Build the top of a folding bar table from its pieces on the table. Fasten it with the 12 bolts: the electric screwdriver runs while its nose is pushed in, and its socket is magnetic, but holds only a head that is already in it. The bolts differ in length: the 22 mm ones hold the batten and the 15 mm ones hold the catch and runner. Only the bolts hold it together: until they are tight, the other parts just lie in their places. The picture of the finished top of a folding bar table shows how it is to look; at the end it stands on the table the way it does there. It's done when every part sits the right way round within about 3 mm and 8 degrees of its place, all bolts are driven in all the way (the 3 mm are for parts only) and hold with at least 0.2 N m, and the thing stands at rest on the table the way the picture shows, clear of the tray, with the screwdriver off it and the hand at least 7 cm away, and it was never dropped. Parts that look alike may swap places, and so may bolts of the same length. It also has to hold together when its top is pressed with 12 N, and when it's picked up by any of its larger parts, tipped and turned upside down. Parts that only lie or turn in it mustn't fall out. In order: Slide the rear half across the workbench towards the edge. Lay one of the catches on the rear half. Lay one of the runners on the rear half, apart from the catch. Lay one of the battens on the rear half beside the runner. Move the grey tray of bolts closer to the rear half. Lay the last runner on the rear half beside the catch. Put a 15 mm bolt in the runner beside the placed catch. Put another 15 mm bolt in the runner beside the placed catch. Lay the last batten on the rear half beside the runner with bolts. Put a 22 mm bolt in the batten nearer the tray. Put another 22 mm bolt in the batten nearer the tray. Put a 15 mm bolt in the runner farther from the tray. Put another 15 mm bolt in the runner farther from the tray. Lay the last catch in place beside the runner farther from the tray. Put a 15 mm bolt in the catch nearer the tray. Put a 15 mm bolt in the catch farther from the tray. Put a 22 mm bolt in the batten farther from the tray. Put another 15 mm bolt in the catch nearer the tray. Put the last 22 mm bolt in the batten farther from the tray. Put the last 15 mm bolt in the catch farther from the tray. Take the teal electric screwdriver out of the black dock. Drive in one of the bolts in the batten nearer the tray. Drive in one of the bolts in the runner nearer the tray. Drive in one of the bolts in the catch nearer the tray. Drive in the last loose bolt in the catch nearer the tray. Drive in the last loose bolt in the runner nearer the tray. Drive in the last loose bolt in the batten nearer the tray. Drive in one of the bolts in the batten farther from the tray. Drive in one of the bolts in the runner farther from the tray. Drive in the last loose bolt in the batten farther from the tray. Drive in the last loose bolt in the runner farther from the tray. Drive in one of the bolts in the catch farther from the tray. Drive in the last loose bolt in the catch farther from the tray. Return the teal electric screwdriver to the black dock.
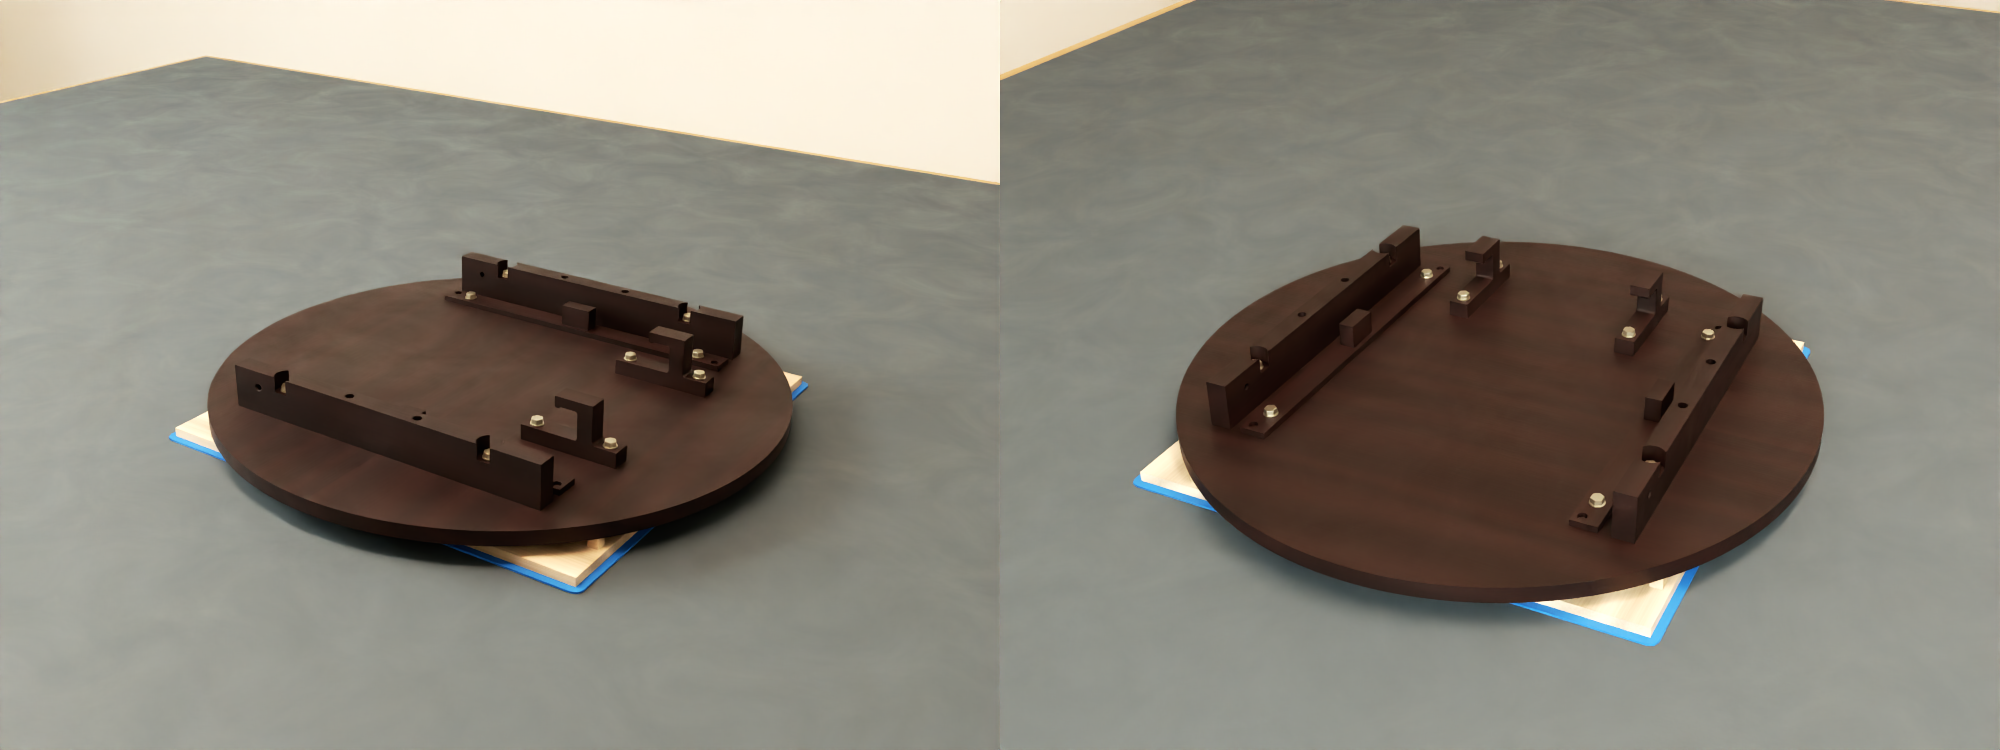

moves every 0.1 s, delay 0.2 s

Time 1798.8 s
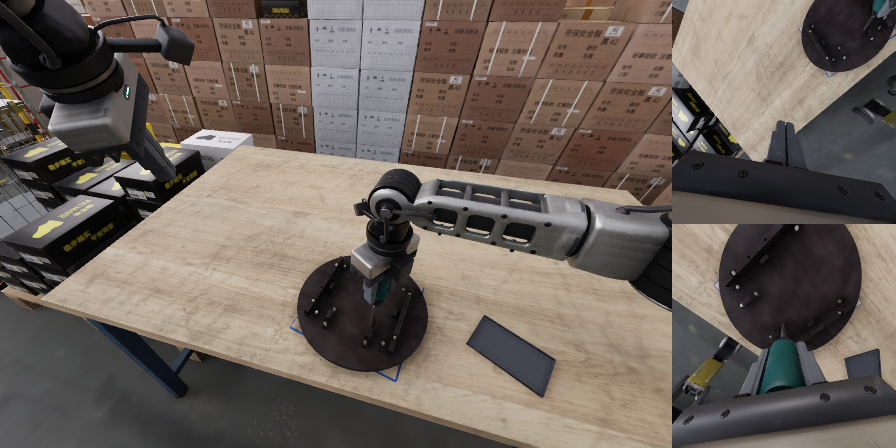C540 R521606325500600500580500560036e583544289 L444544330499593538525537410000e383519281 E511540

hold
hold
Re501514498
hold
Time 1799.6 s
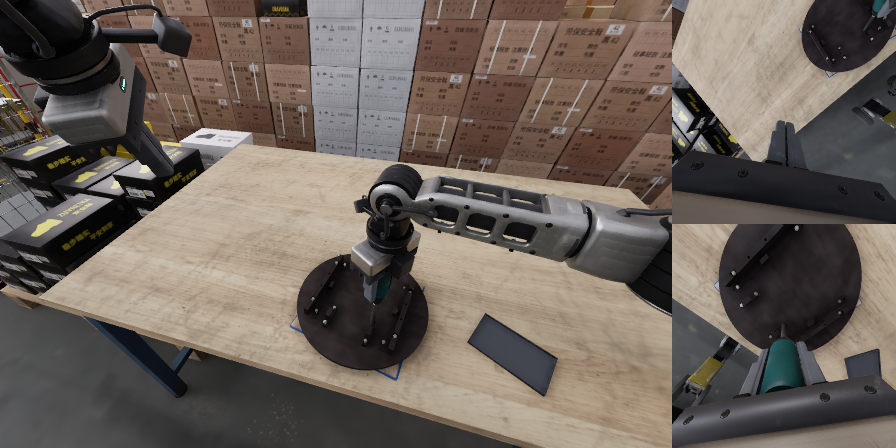C540 R521604325500600500580500560036e583546288 L444543330499593538525537410000e383518282 E511540

hold
hold
hold
hold
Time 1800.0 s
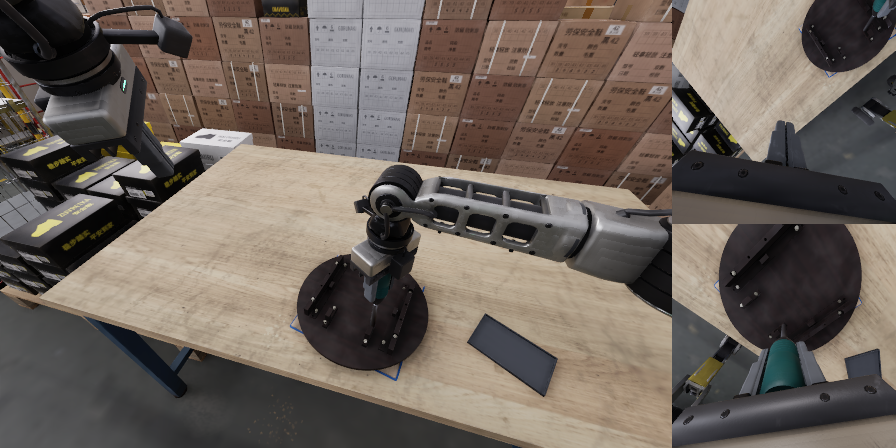C540 R521604325500600500580500560036e583546289 L444543330499593538525537410000e383518282 E511540

hold
hold
hold
hold
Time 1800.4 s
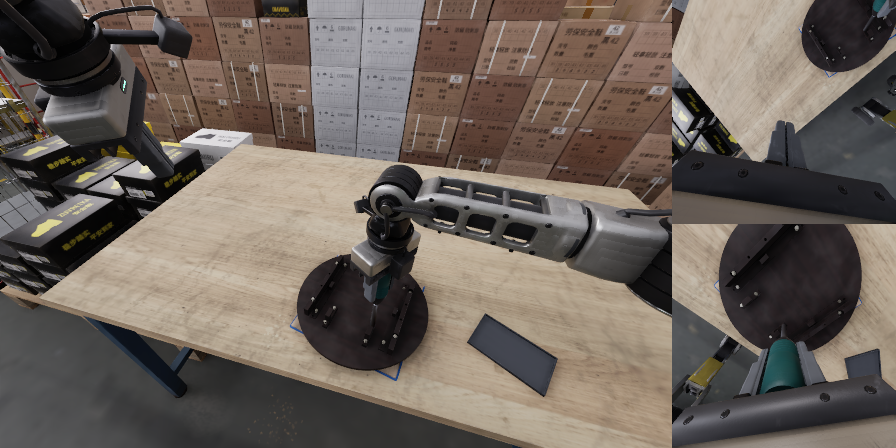C540 R521604325500600500580500560036e583546289 L444543330499593538525537410000e383518282 E511540

hold
hold
hold
hold
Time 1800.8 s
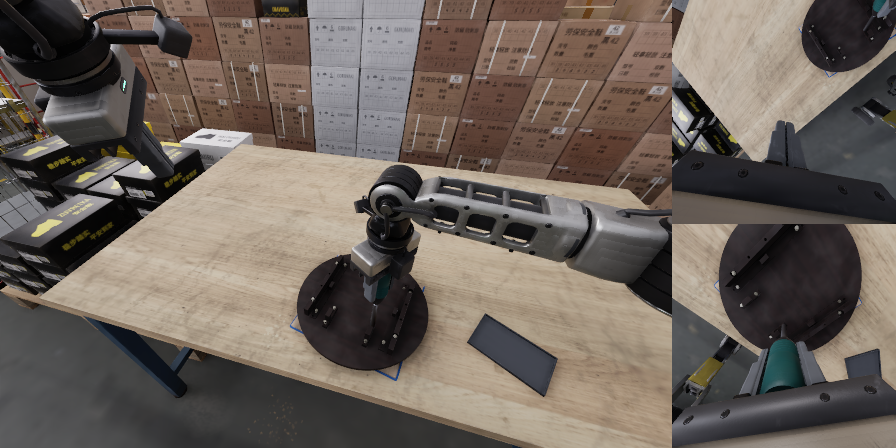C540 R521604325500600500580500560036e583546289 L444543330499593538525537410000e383518282 E511540

hold
hold
hold
R501504500
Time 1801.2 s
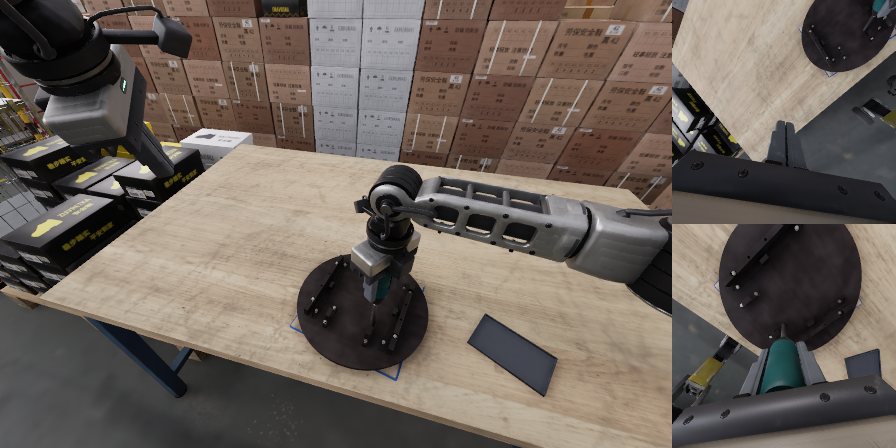C540 R521604325500600500580500560036e583546289 L444543330499593538525537410000e383518282 E511540

R501502499
R500497499
R500491500
R500485500
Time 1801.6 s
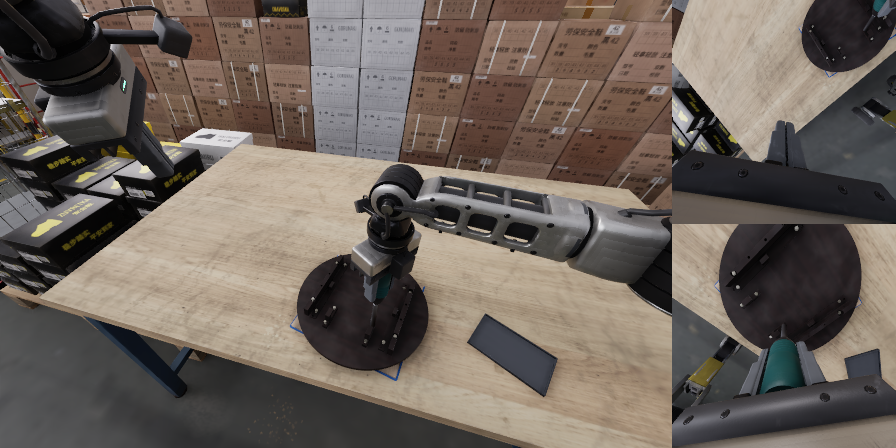C540 R521603325499600500580500560036e583545288 L444543330499593538525537410000e383518281 E511540

R500478499
R499476496
R498473493
R495476488
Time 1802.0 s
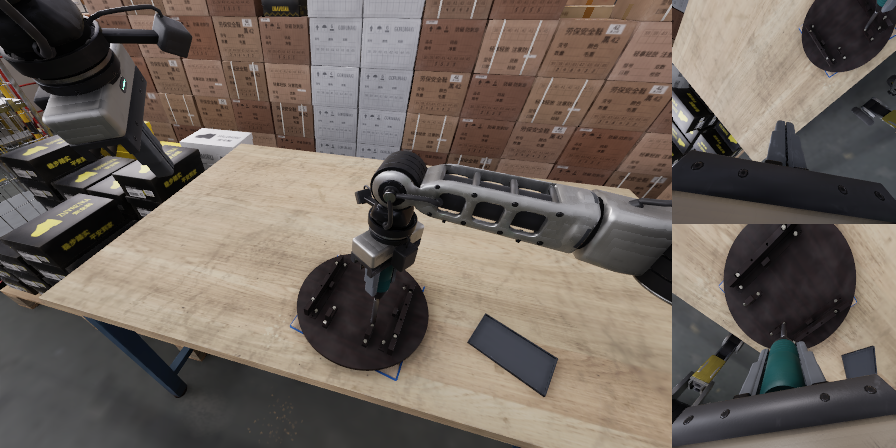C540 R521597324499600500580500560036e584542289 L444543330499593538525537410000e383518281 E511540

R491486481
R490499480
R492511485
R496515491
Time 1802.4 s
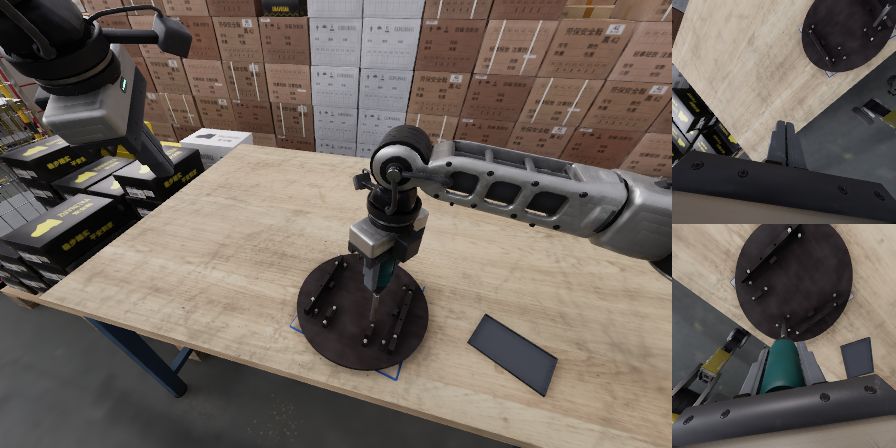C540 R518589318499600500580500560036e584539289 L444543330499593538525537410000e383518281 E511540

R499510496
R500505500
hold
R500500500
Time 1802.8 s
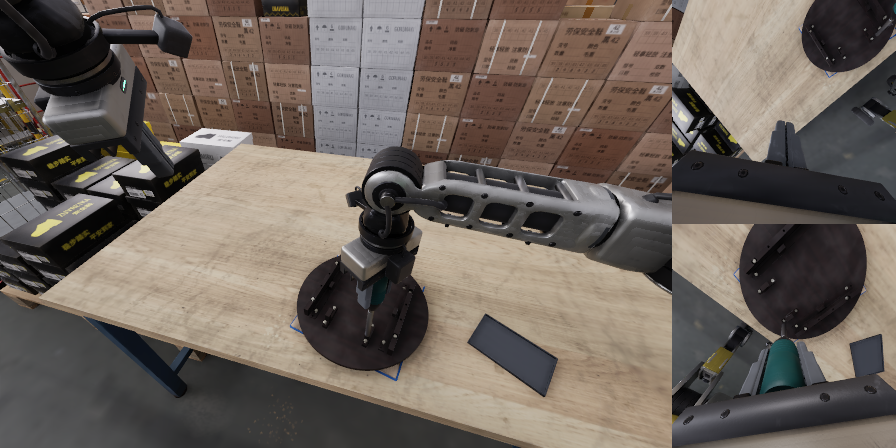C540 R516594315500600500580500560036e584542289 L444543330499593538525537410000e383518281 E511540

hold
hold
hold
hold
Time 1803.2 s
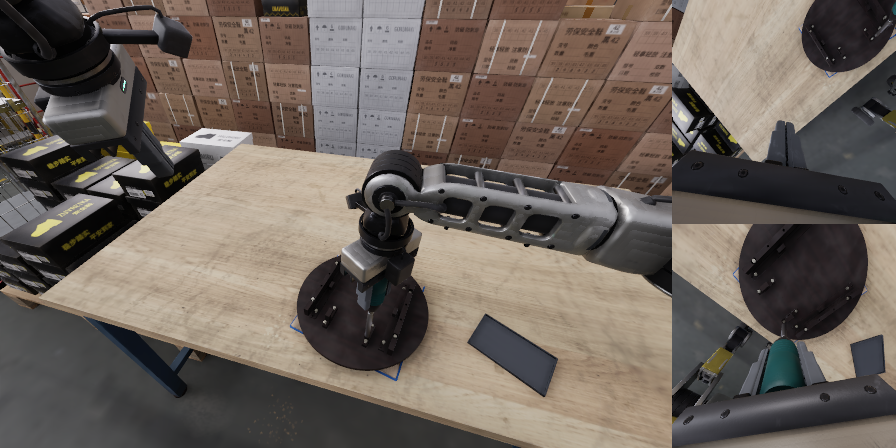C540 R516594315499600500580500560036e584542289 L444543330499593538525537410000e383518281 E511540

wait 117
R499501501
R499503502501500500500
R499506502
R499507501
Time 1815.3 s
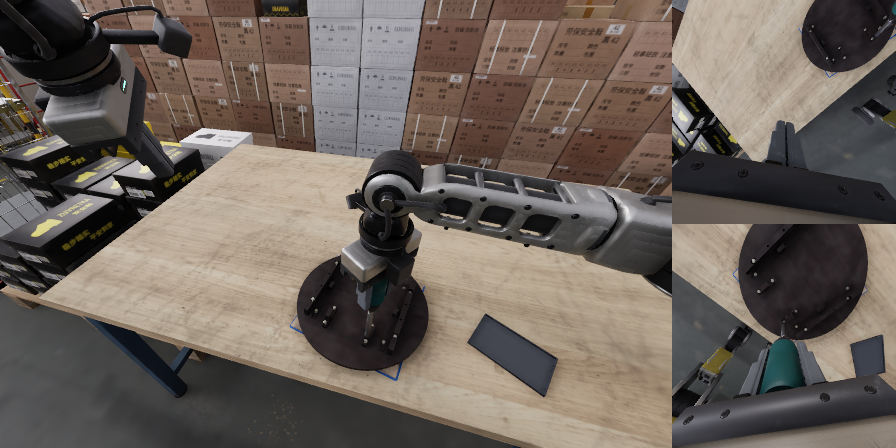C540 R516595315499600500580500560036e583542289 L444543330499593538525537410000e383518281 E511540

R500507500
R500505499
R500503500
R500502500
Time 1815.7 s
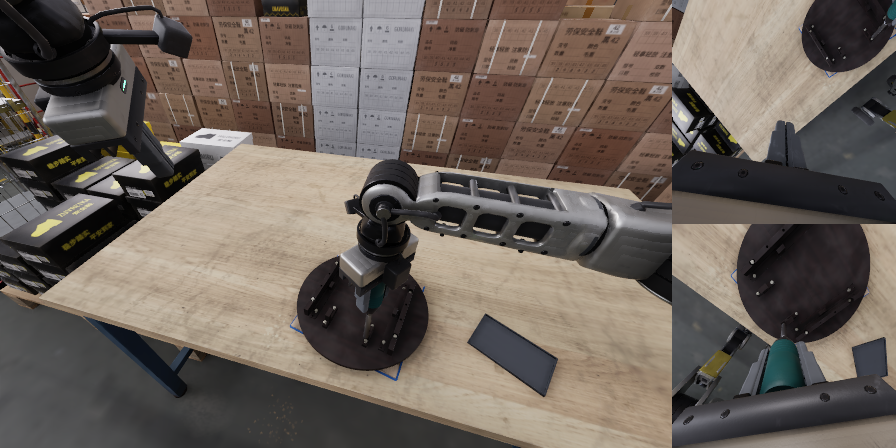C540 R516598316500600501580500560036e583544288 L444543330499593538525537410000e383518281 E511540

R500503500
R500503500
R500503500
R500502500
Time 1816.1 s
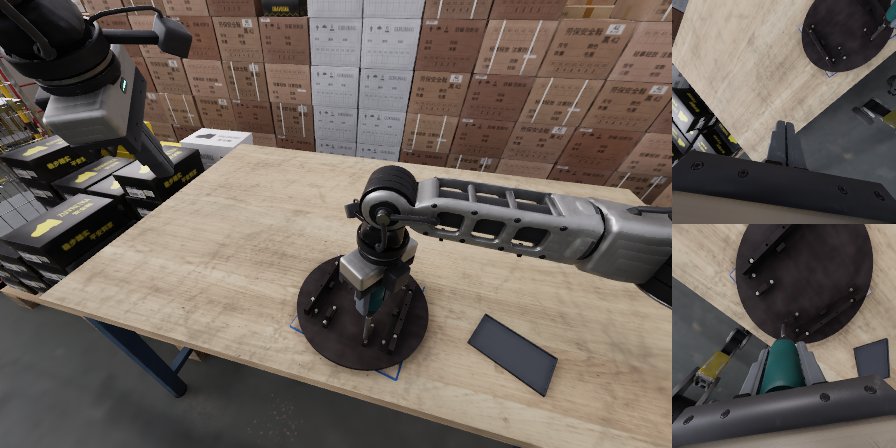C540 R516600316499600501580500560036e583544288 L444543330499593538525537410000e383518281 E511540

R500502500
R500503500
R500504500
R501505500
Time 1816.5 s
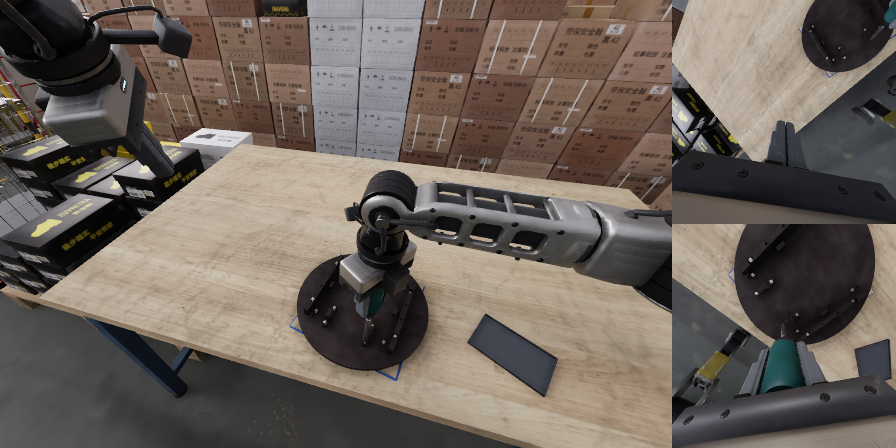C540 R516601316499600501580500560036e583545288 L444543330499593538525537410000e383518281 E511540

hold
R500504500
R500505500
hold
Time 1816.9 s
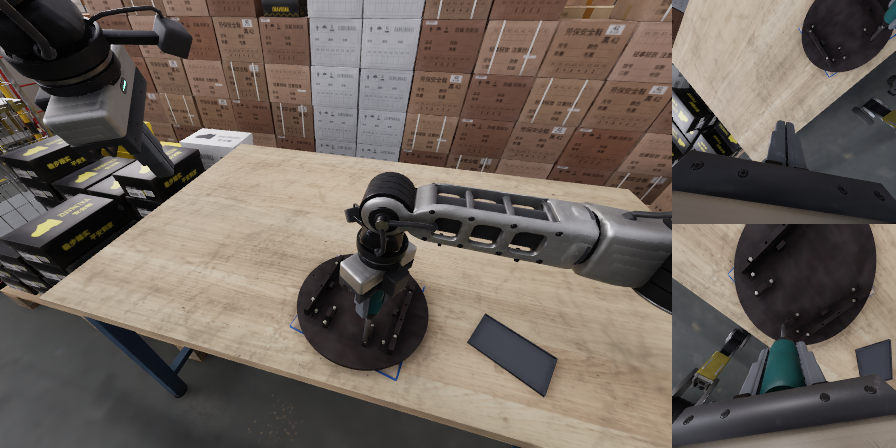C540 R516602316500600501580500560036e583545288 L444543330499593538525537410000e383518281 E511540

hold
R500504501
hold
R500504500
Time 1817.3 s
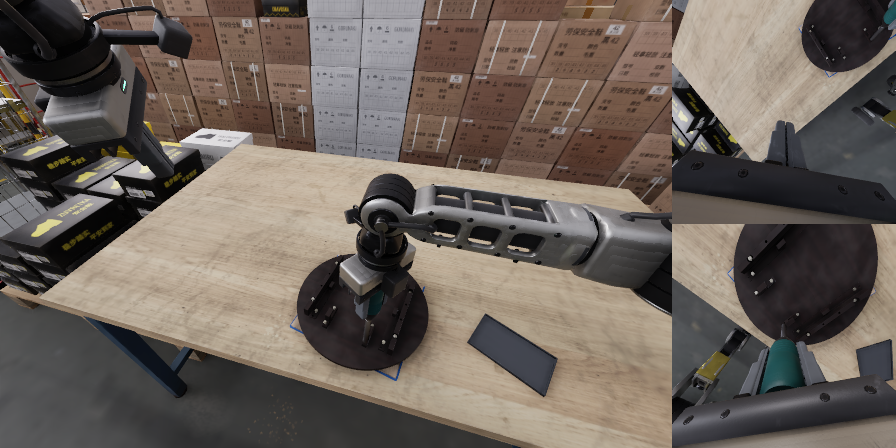C540 R516602316500600500580500560036e583546288 L444543330499593538525537410000e383518281 E511540

R501505500
hold
hold
R500504501
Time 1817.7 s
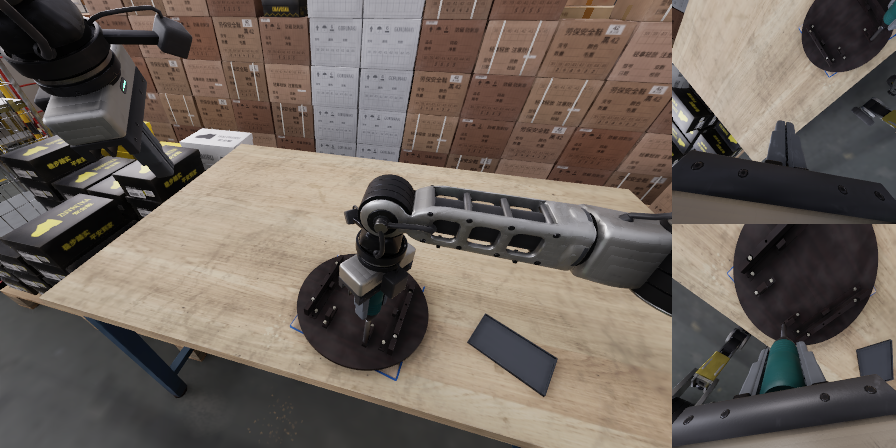C540 R516603316499600500580500560036e583546288 L444543330499593538525537410000e383518282 E511540

R500505501
hold
hold
R500505500
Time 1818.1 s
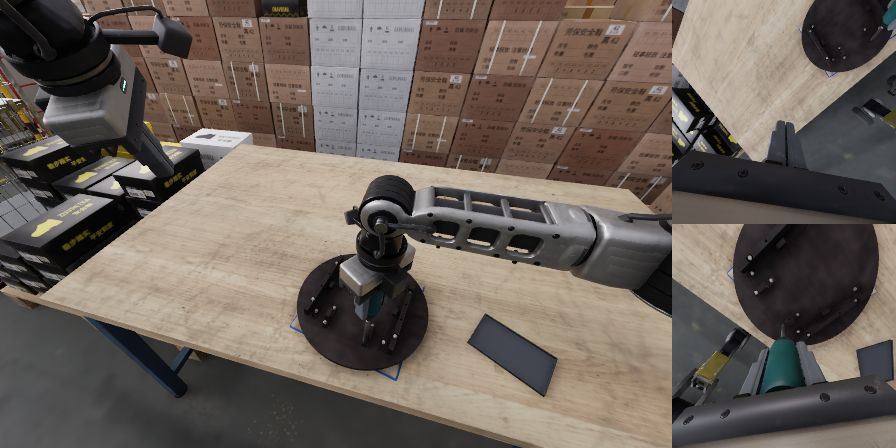C540 R516603316500600500580500560036e583546288 L444543330499593538525537410000e383518282 E511540

hold
hold
R501505501
R501506501
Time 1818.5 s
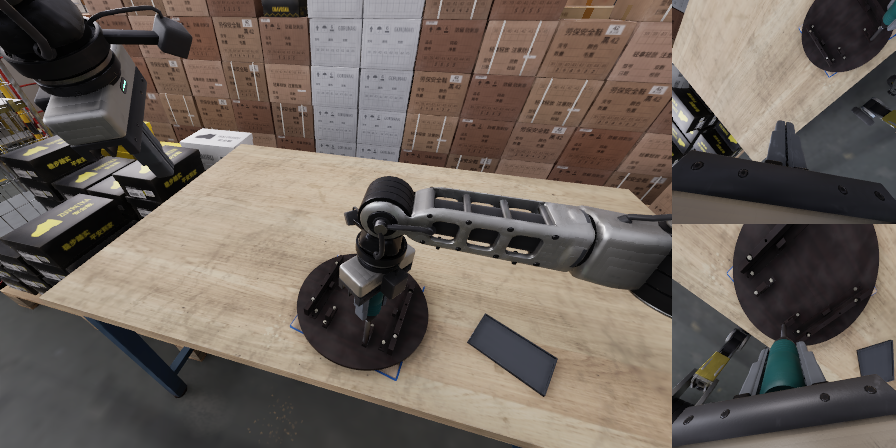C540 R516603316500600500580500560036e583546288 L444543330499593538525537410000e383518282 E511540

hold
hold
hold
hold
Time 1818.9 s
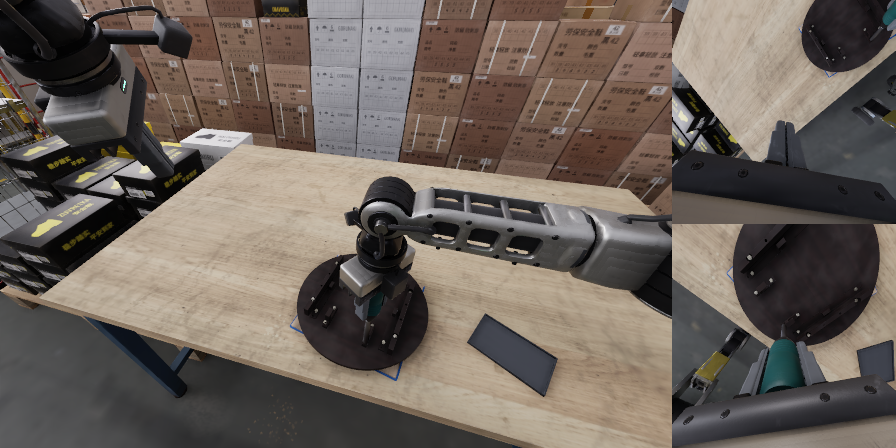C540 R516603316499600500580500560036e583546288 L444543330499593538525537410000e383518282 E511540

hold
hold
hold
hold
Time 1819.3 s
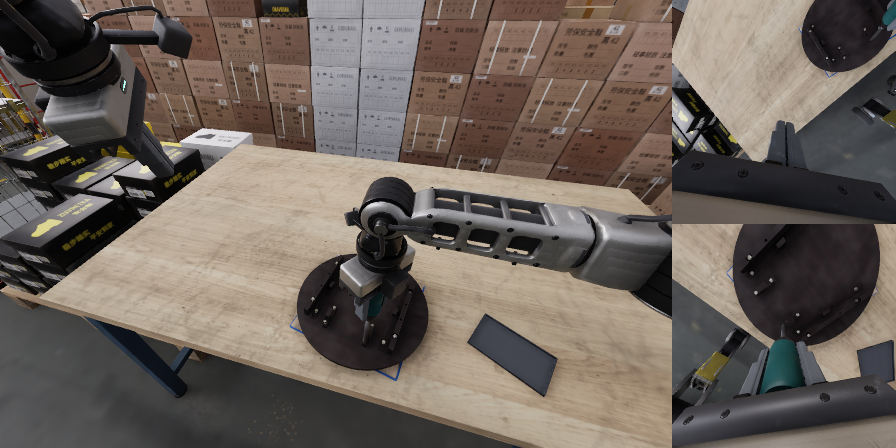C540 R516603316499600500580500560036e583546288 L444543330499593538525537410000e383518282 E511540

R500505500
hold
R500506501
hold
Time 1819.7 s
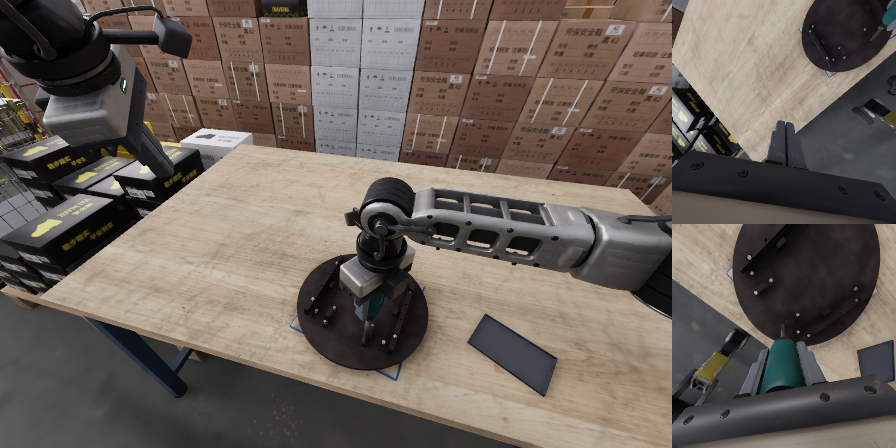C540 R516604316500600500580500560036e583546288 L444543330499593538525537410000e383518282 E511540

hold
R501505500
hold
hold
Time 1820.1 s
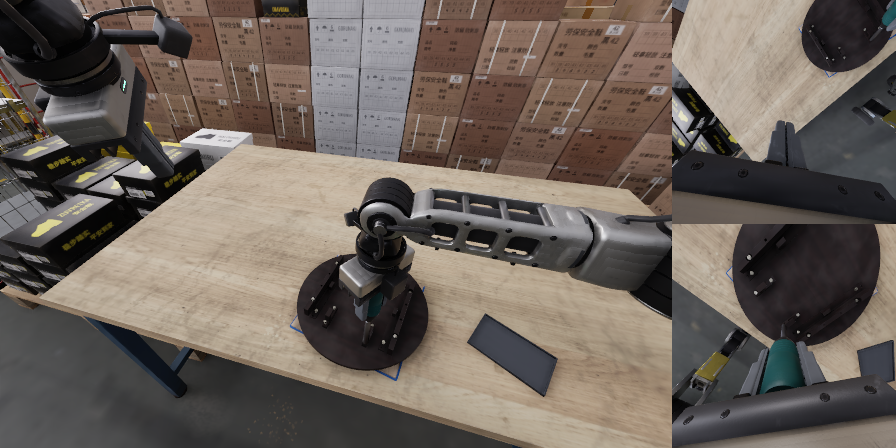C540 R516604316500600500580500560036e583546288 L444543330499593538525537410000e383518282 E511540

R500505501
hold
hold
R501505500
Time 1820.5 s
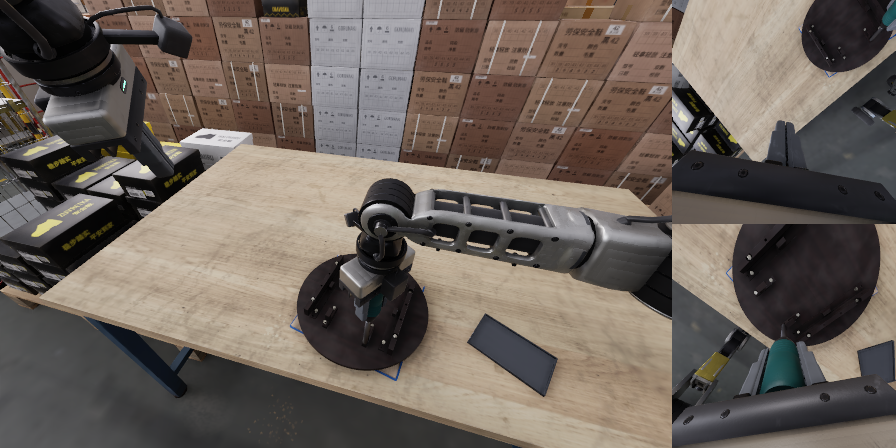C540 R516604316500600500580500560036e583546288 L444543330499593538525537410000e383518282 E511540

hold
R500506501
R500505501
hold
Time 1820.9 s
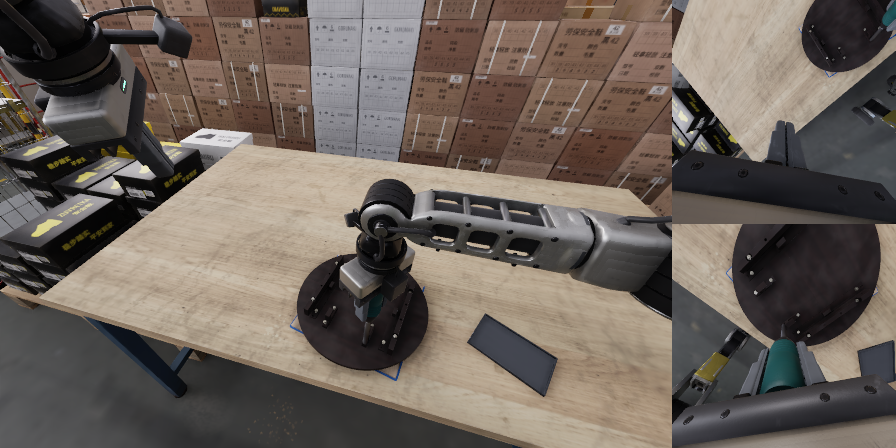C540 R516604316499600501580500560036e583547288 L444543330499593538525537410000e383518282 E511540

hold
hold
hold
hold
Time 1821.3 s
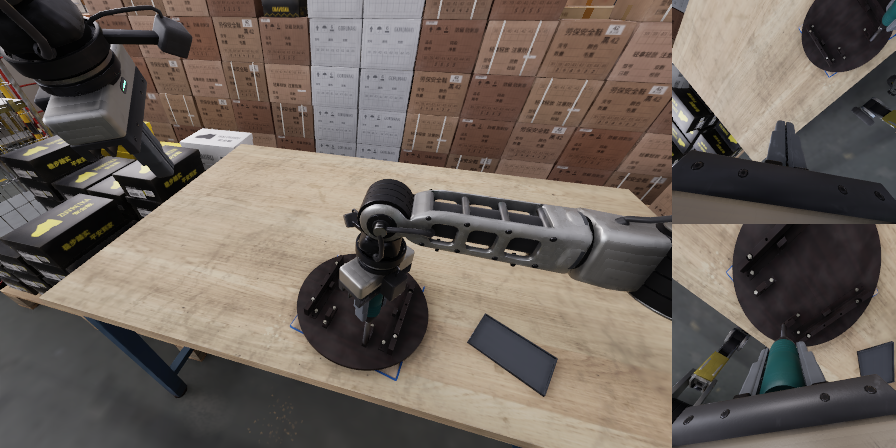C540 R516604316500600500579500561036e583547288 L444543330499593538525537410000e383518282 E511540

Re500510497
hold
hold
hold
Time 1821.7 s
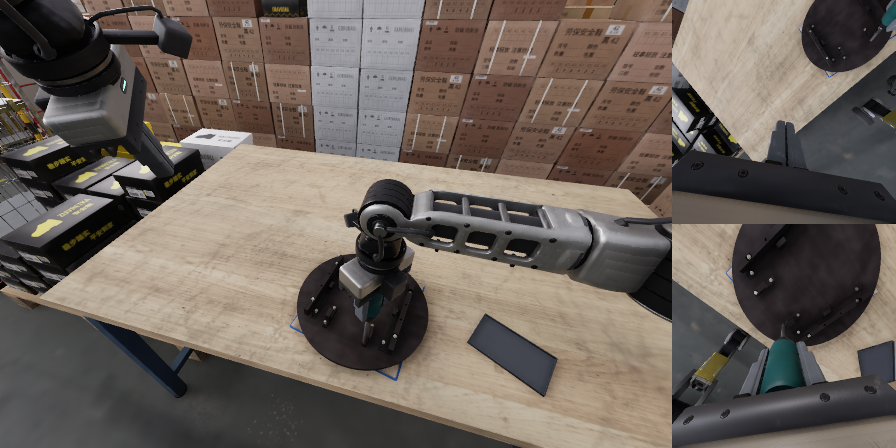C540 R516605316500600500580500560036e583549288 L444543330499593538525537410000e383518281 E511540

hold
hold
hold
hold
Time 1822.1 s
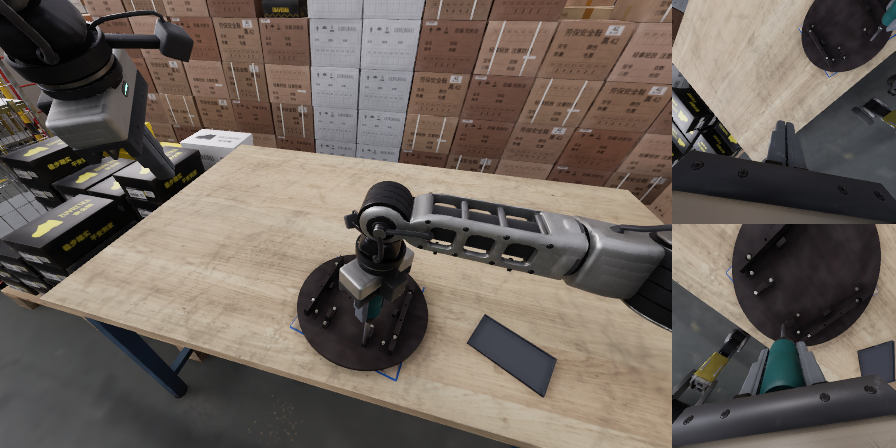C540 R516605316500600500580500560036e583549288 L444544330499593538525537410000e383518281 E511540

hold
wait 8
R501504500
R501502500
R501498501
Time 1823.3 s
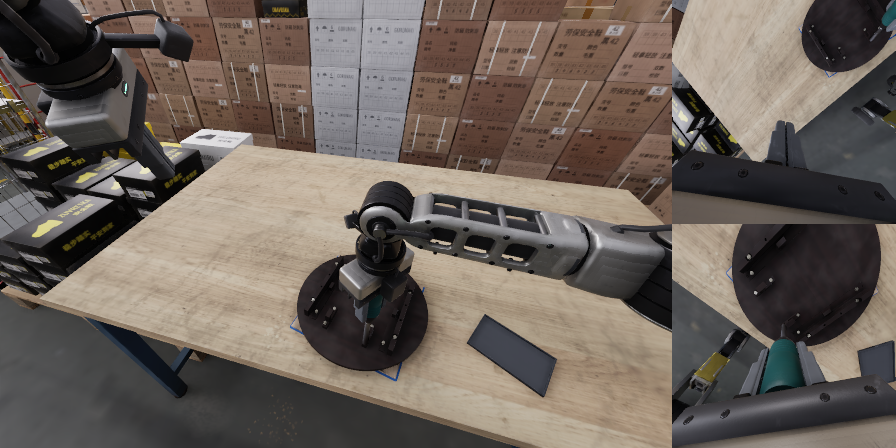C540 R516605316500600501580500560036e583549288 L444544330499593538525537410000e383518281 E511540

R500493501
R500489501
R500483501
R502482499
